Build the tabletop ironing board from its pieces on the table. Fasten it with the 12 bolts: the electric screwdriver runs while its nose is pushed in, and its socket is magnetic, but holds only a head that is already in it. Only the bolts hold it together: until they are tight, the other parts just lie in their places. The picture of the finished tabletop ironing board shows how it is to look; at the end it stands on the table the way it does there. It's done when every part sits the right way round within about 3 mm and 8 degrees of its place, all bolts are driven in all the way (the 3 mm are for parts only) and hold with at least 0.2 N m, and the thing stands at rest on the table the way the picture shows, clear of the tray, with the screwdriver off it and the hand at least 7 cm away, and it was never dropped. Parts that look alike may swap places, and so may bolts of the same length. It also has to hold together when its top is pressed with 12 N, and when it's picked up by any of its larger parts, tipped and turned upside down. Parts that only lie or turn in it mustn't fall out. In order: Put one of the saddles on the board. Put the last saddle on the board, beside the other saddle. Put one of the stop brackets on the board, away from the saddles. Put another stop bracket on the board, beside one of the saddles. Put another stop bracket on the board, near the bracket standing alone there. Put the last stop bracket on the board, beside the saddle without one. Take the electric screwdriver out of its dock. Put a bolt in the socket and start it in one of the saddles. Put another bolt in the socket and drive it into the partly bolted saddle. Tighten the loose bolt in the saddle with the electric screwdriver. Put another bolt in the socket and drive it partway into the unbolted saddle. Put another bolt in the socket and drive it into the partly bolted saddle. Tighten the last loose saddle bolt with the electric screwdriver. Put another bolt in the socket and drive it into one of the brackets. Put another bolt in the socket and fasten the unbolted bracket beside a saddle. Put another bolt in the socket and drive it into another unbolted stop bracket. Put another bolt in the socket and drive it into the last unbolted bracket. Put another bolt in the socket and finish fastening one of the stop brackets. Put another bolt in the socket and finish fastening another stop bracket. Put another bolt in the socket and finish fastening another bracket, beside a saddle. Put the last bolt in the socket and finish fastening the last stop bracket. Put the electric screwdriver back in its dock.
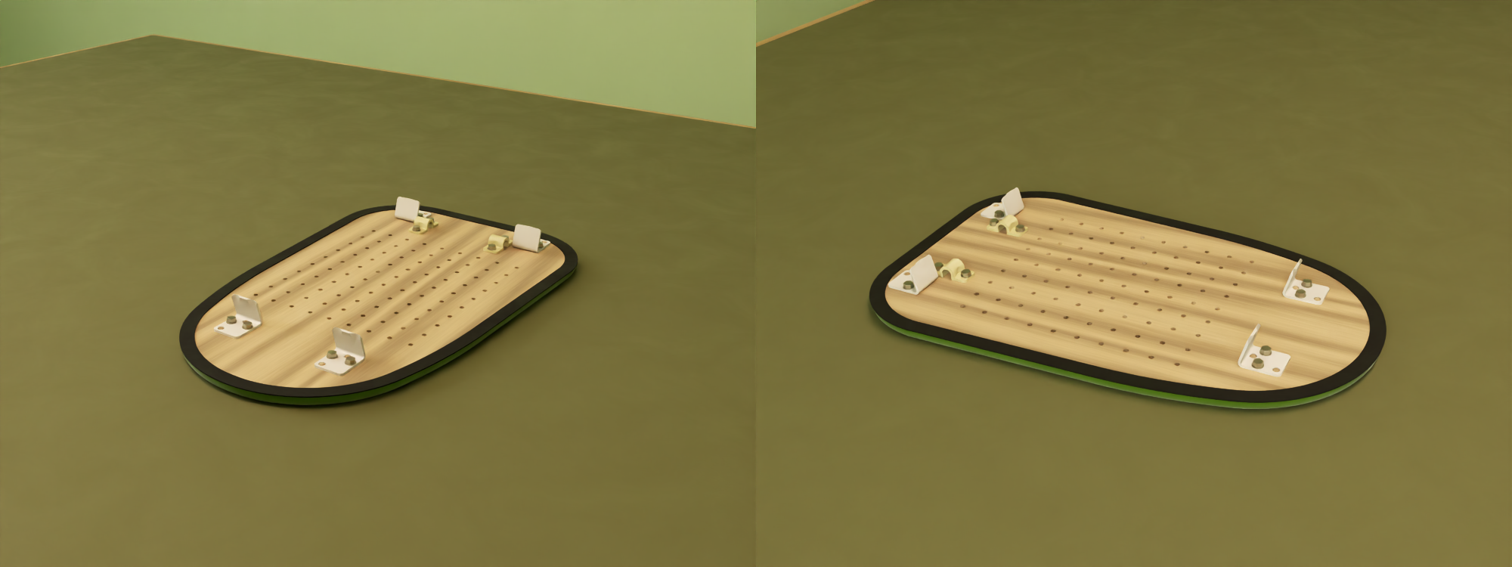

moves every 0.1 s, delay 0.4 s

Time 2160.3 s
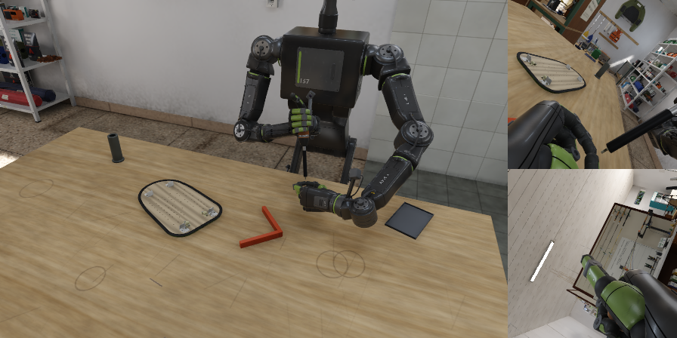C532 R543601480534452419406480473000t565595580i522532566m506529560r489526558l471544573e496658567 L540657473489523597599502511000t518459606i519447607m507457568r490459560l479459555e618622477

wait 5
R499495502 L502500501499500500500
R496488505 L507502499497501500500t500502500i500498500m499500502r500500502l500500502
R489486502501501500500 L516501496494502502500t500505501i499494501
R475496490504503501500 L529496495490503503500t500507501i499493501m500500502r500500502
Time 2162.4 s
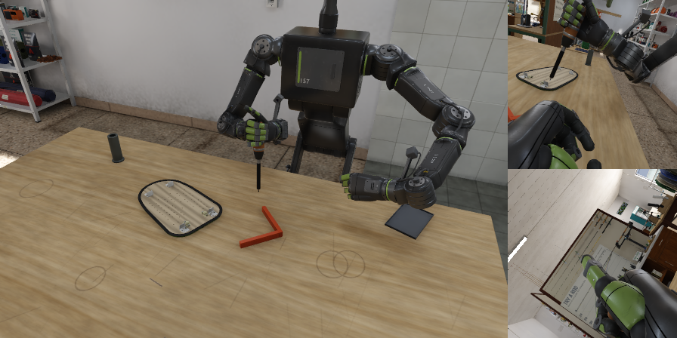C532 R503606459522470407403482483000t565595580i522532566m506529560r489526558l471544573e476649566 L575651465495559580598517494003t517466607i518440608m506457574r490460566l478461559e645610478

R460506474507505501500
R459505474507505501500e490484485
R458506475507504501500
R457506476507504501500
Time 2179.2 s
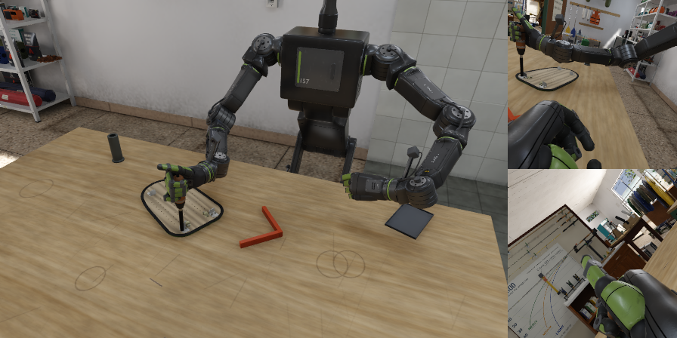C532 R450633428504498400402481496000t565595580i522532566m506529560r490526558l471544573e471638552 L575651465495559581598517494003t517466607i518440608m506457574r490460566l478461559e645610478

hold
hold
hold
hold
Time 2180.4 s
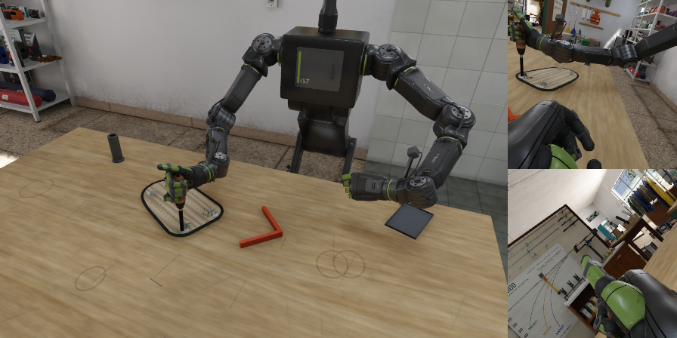C532 R450633428504498400402481496000t565595580i522532566m506529560r490526558l471544573e471638552 L575651465495559581598517494003t517466607i518440608m506457574r490460566l478461559e645610479

hold
hold
hold
hold
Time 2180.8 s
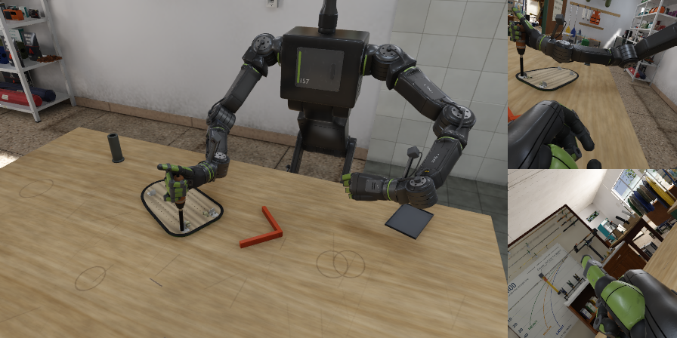C532 R450633428504498400402481496000t565595580i522532566m506529560r490526558l471544573e471638552 L575651465495559581598517494003t517466607i518440608m506457574r490460566l478461559e645610479

hold
hold
hold
hold
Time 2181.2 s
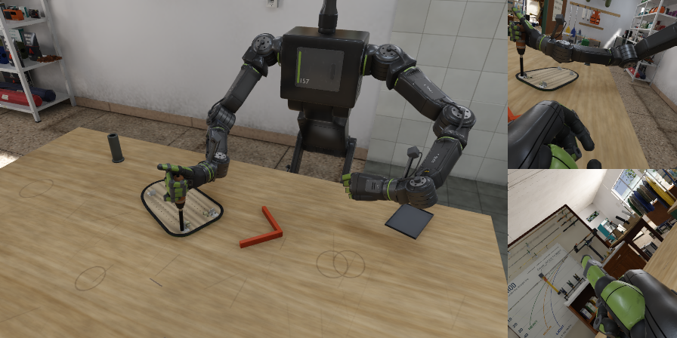C532 R450633428504498400402481496000t565595580i522532566m506529560r490526558l471544573e471638552 L575651465495559581598517494003t517466607i518440608m506457574r490460566l478461559e645610479

hold
hold
hold
hold
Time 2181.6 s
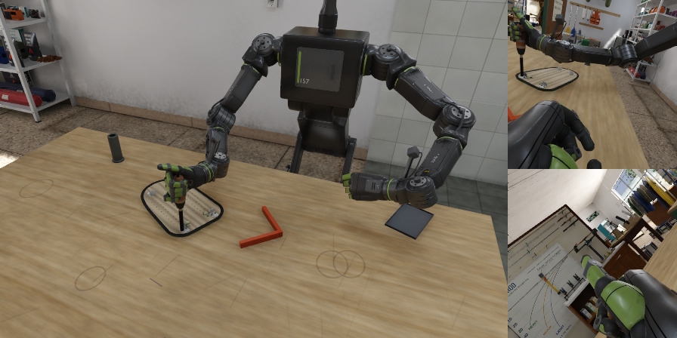C532 R450633428504498400402481496000t565595580i522532566m506529560r490526558l471544573e471638552 L575651465495559581598517494003t517466607i518440608m506457574r490460566l478461559e645610479

hold
hold
hold
hold
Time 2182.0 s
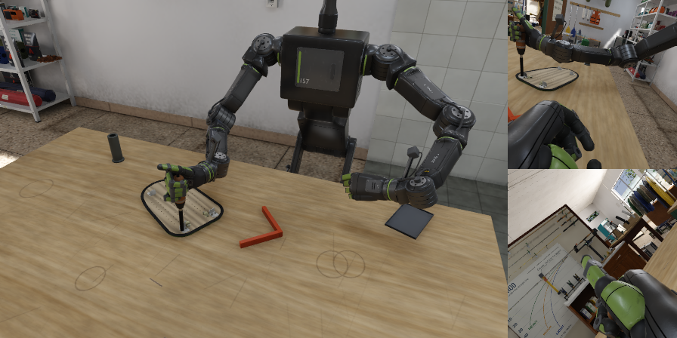C532 R450633428504498400402481496000t565595580i522532566m506529560r489526558l471544573e471638552 L575651465495559581598517494003t517466607i518440608m506457574r490460566l478461559e645610479

hold
hold
hold
hold
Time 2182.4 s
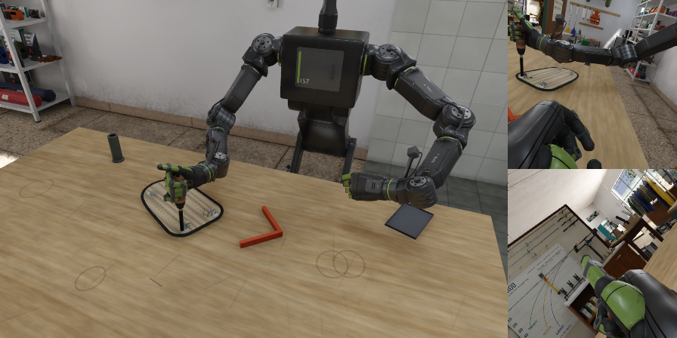C532 R450633428504498400402481496000t565595580i522532566m506529560r489526558l471544573e471638552 L575651465495559581598517494003t517466607i518440608m506457574r490460566l478461559e645610479

hold
hold
hold
hold
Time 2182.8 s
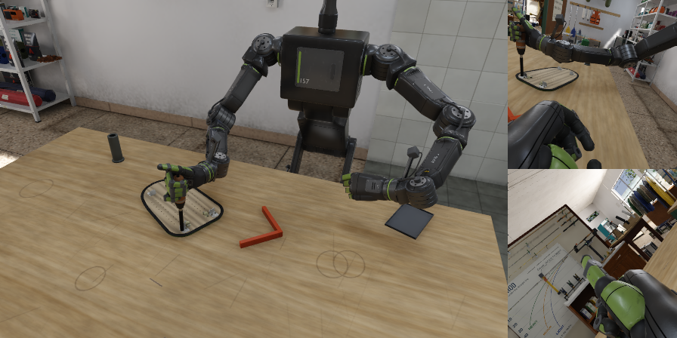C532 R450633428504498400402481496000t565595580i522532566m506529560r489526558l471544573e471638552 L575651465495559581598517494003t517466607i518440608m506457574r490460566l478461559e645610479

hold
hold
hold
hold
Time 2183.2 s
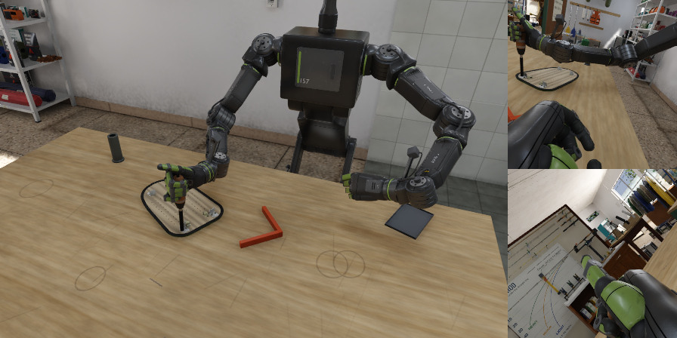C532 R450633428504498400402481496000t565595580i522532566m506529560r489526558l471544573e471638552 L575651465495559581598517494003t517466607i518440608m506457574r490460566l478461559e645610479

hold
hold
hold
hold
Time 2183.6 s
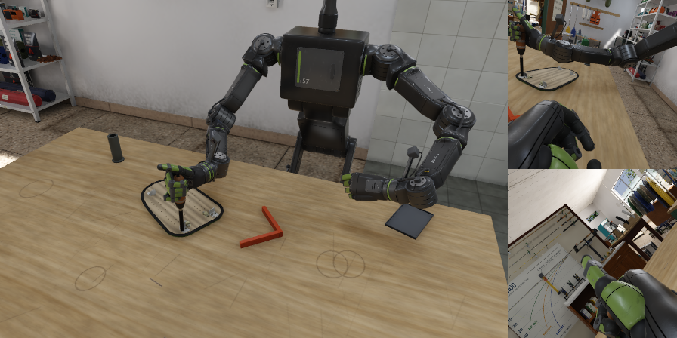C532 R450633428504498400402481496000t565595580i522532566m506529560r489526558l471544573e471638552 L575651465495559581598517494003t517466607i518440608m506457574r490460566l478461559e645610479

hold
hold
hold
hold
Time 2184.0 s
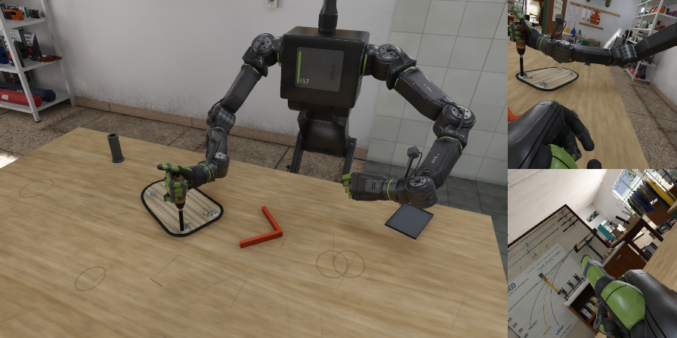C532 R450633428504498400402481496000t565595580i522532566m506529560r489526558l471544573e471638552 L575651465495559581598517494003t517466607i518440608m506457574r490460566l478461559e645610479

hold
hold
hold
hold
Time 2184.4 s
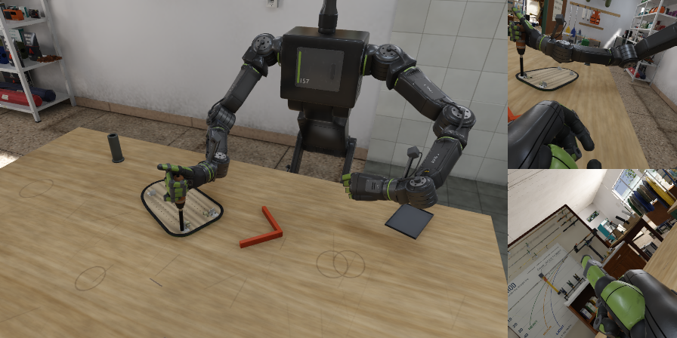C532 R450633428504498400402481496000t565595580i522532566m506529560r489526558l471544573e471638552 L575651465495559581598517494003t517466607i518440608m506457574r490460566l478461559e645610479

hold
hold
hold
hold
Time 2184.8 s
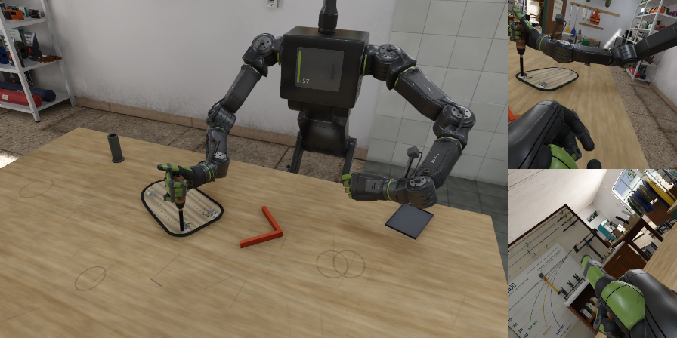C532 R450633428504498400402481496000t565595580i522532566m506529560r489526558l471544573e471638552 L575651465495559581598517494003t517466607i518440608m506457574r490460566l478461559e645610479

hold
hold
hold
hold
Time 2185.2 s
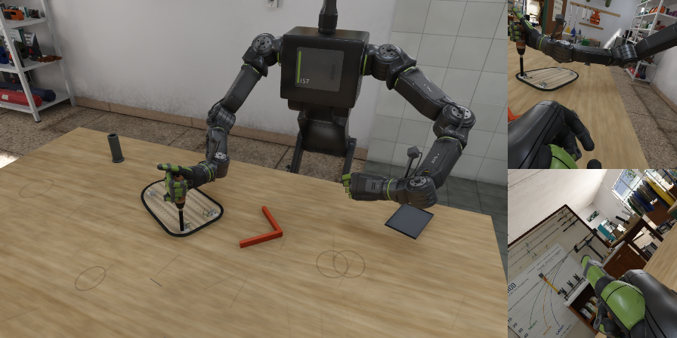C532 R450633428504498400402481496000t565595580i522532566m506529560r489526558l471544573e471638552 L575651465495559581598517494003t517466607i518440608m506457574r490460566l478461559e645610479

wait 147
R502499501500500501500 L502498501498501501500
R508499500501500504500 L507498500493505502500
R513500500501500508500 L514497498487510504500
R515501500500499509500 L522495496481515506500
R515501501501499509500 L527493494477518507500
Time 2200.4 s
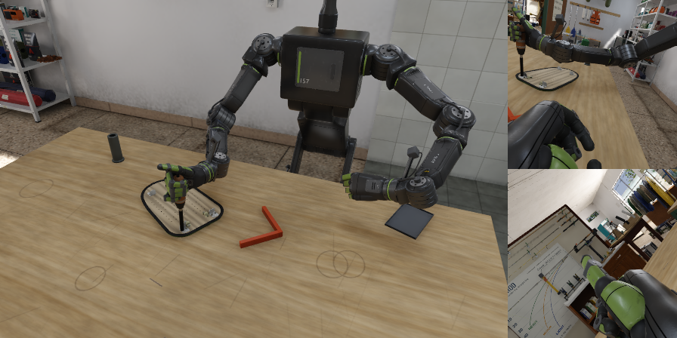C532 R450633428504498400402481496000t565595580i522532566m506529560r489526558l471544573e471638552 L575651465495559580598517493003t517466607i518440608m506457574r490460566l478461559e646610479

R516502500501499510500 L529493492475520507500
R516503499500500510500 L529494492474520508500
R515503500501500510500 L529496494474520508500
R513502501501499509500 L529497495474520508500
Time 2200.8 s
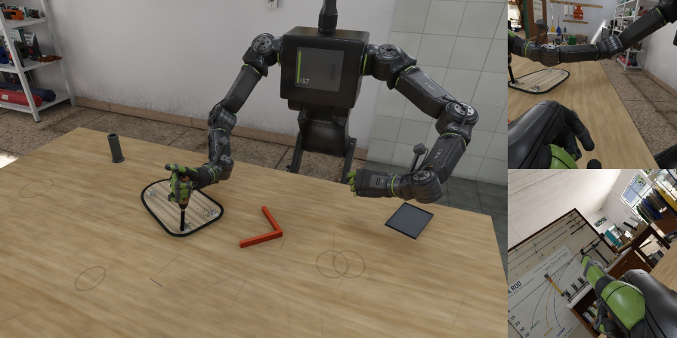C532 R455634428505500400405470495000t565595580i522532566m506529560r489526558l471544573e473639551 L582651463502575566594521473003t517466607i518440608m506457574r490460566l478461559e649606479

R508498501500499506500 L529497495475520507500
R504492501500500503500 L526497496478518506500
R501482501e495495498 L519497498484513505500
R495476505500502500500 L511498499490508503500
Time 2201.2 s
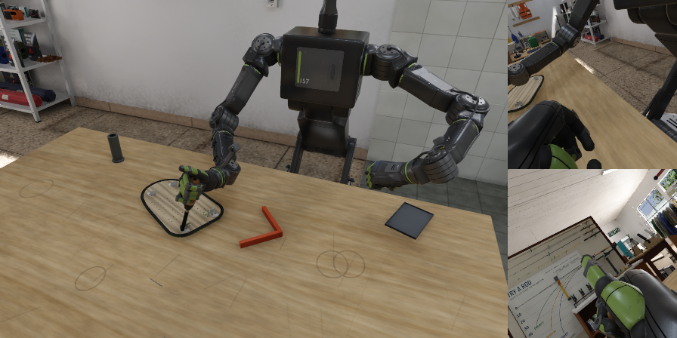C532 R462636427506503400410457493000t565595580i522532566m506529560r489526558l471544573e474639550 L595650457506595531578515440003t517466607i518440608m506457574r490460566l478461559e657600482

R485473514499506499500 L505499500
R476475524498509497500 L500499501499501500500
R470478531497512496500
R467481535497514496500e488504518
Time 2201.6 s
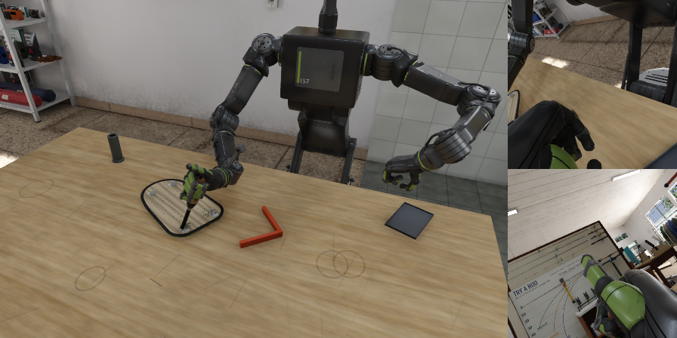C532 R464632427506503400412453494000t565595580i522532566m506529560r489526558l471544573e473638551 L605649454500600502561502421003t517466607i518440608m506457574r490460566l478461559e665597487

R466481536496514496500
R464481536496514496500
R464482537496514496500 L500498501
R464483537496515496500
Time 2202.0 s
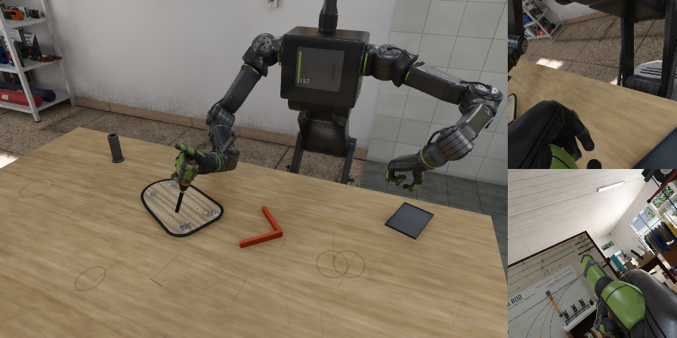C532 R453622438491499400410457509000t565595580i522532566m506529560r489526558l471544573e469640558 L605650454500600500560500420003t517466607i518440608m506457574r490460566l478461559e665597487

R464484535496515496500e492498512
R465483534496515496500
R465482533496514496500
R466480532496514495500
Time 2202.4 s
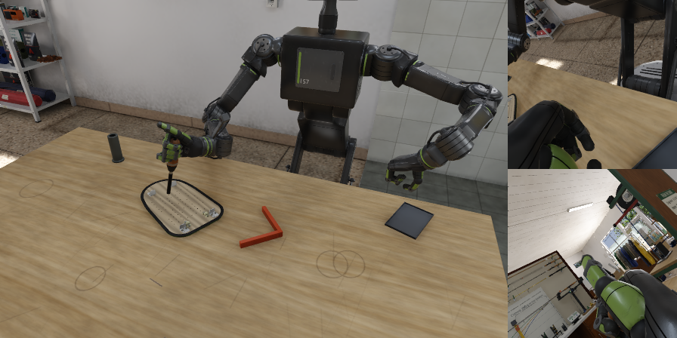C532 R437615454470495405412464530000t565595580i522532566m506529560r489526558l471544573e465641566 L605649454500600500560500420003t517466607i518440608m506457574r490460566l478461559e665597487

R465478533496515495500e492493503
R465477534496515496500
R464477535497515496500
R464478534497514495500
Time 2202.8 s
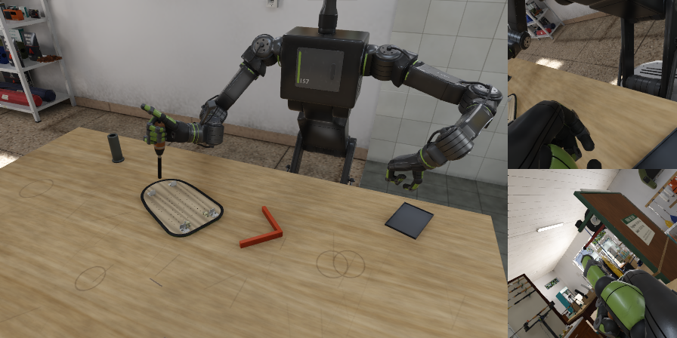C532 R422608469450491414418471550000t565595580i522532566m506529560r489526558l471544573e462640570 L605649454500600500560500420003t517466607i518440608m506457574r490460566l478461559e665597487

R466478533496514495500
R471480530497513496500e492490499
R479486524498510497500
R487492516498506498500
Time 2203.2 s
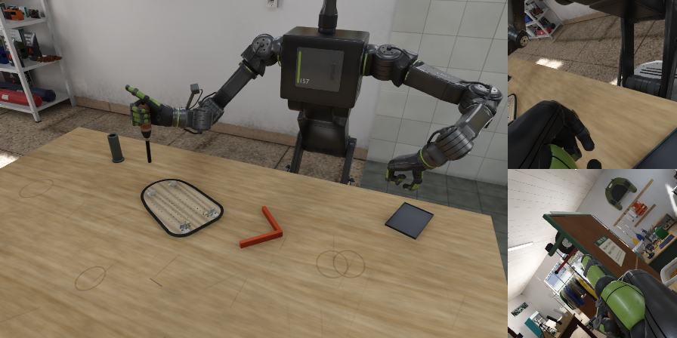C532 R406598484432490427429480568000t565595580i522532566m506529560r489526558l471544573e458637571 L605649454500600500560500420003t517466607i518440608m506457574r490460566l478461559e665597487

R495496507
hold
hold
hold
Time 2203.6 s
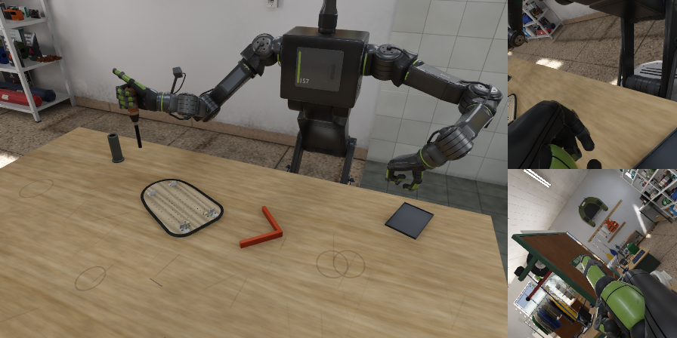C532 R395592496421491439440487579000t565595580i522532566m506529560r489526558l471544573e456634572 L605649454500600500560500420003t517466607i518440608m506457574r490460566l478461559e665597487

R500499501
hold
hold
B499498500
B496491500
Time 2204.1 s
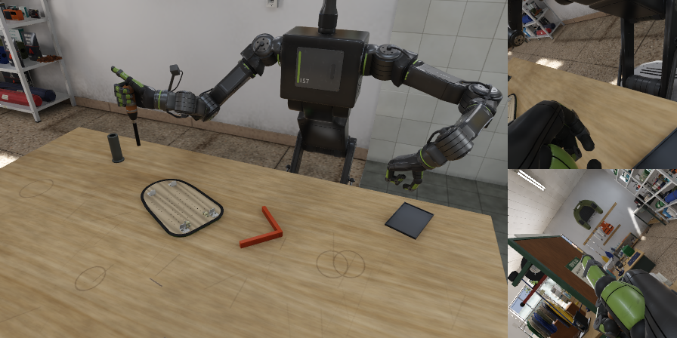C532 R394591497420490440441487580000t565595580i522532566m506529560r489526558l471544573e456634571 L605649454500600500560500420003t517466607i518440608m506457574r490460566l478461559e665597487

B491480500
B485468499
B480458499
R496499506500500499500 B477450499
B474445499
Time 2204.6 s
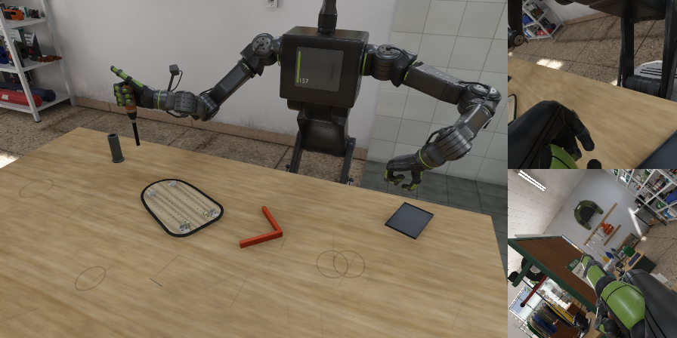C532 R392591499421490440441487580000t565595580i522532566m506529560r489526558l471544573e453634575 L603650456499600501560501420003t517466607i518440608m506457574r490460566l478461559e662597490

B473443499
R502499499 B473443499
B475446499
B477451499
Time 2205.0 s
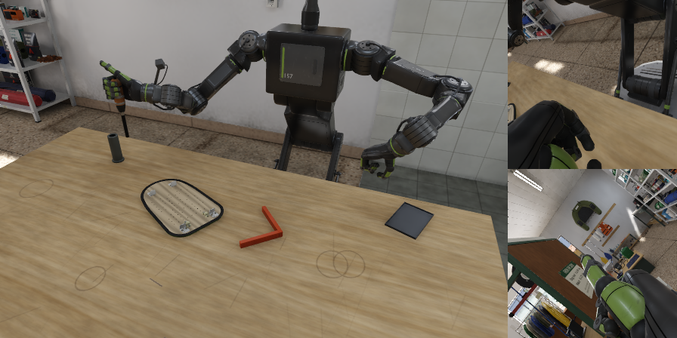C532 R376591518420491441442488580000t565595580i522532566m506529560r489526558l471544573e438634593 L587649474500600500559500420003t517466607i518440608m506457574r490460566l478461559e647597507

B481459499
B486469499
B491480499
hold
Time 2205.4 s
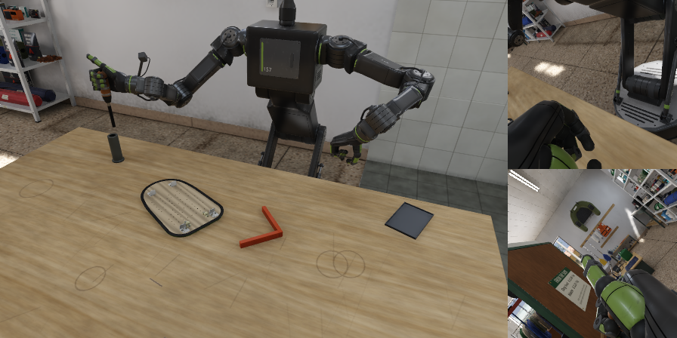C532 R358592538420491441442488580000t565595580i522532566m506529560r489526558l471544573e421634612 L569649494500600500559500419003t517466607i518440608m506457574r490460566l478461559e630597526

hold
hold
hold
hold
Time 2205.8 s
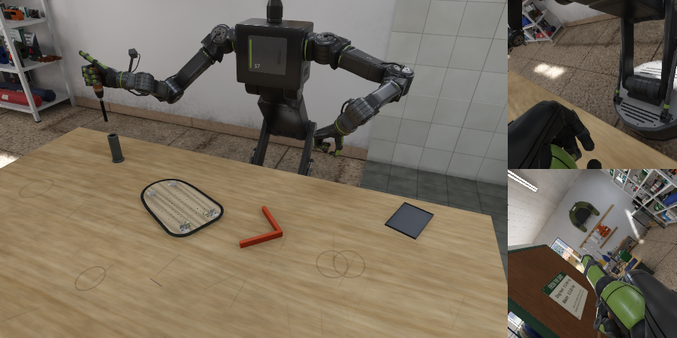C532 R351592547420491441442488580000t565595580i522532566m506529560r489526558l471544573e414634620 L562649501500600500559500419003t517466607i518440608m506457574r490460566l478461559e623597534

hold
hold
hold
hold
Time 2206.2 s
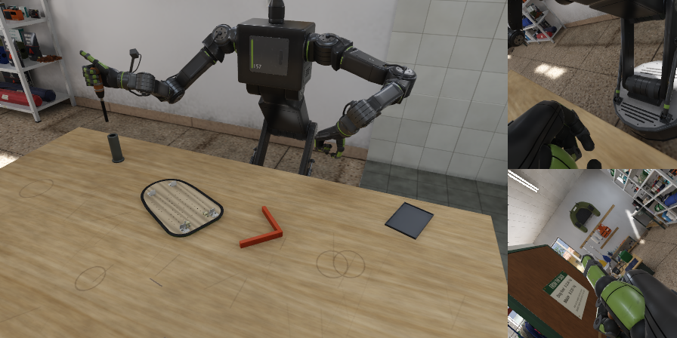C532 R352591545420491441442487580000t565595580i522532566m506529560r489526558l471544573e415634620 L563650500500600500559500419003t517466607i518440608m506457574r490460566l478461559e623597533

hold
hold
hold
hold
